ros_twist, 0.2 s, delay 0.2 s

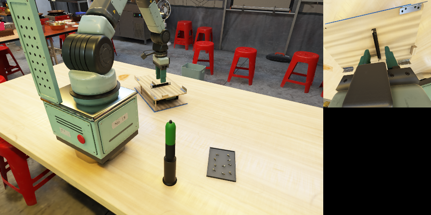R 474 18 115, 0 0 -100, -53 -85 0, 44. Camera -430 -567 579, 72 46 -51, 54 -84 -1

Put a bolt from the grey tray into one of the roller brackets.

twist: {linear: {x: -0.010, y: -0.014, z: 0.021}, angular: {x: 0.00, y: 0.00, z: -0.02}}
gripper: {position: 0.044}
